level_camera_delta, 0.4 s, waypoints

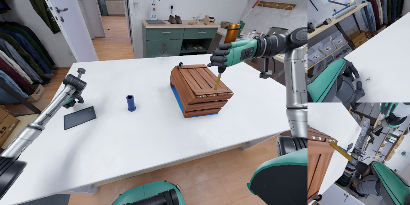R 234 180 420, -56 34 75, -77 13 -63, 0, tips 34 64 102, 20 39 66, 5 38 66, -9 34 62, -22 32 59. L -423 463 401, -1 98 22, 100 0 5, 1, tips 18 -35 106, 18 -59 108, 7 -44 74, -10 -40 66, -21 -39 59. Base. Head -14 37. Camera 1244, 3 74 68, 100 -4 0

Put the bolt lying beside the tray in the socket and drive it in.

R578495498519513511500t500500500i501507491m500510492r498510493l500510489 L501501500500500500500t500500500i500500500m500500500r500500500l500500499 B500500500
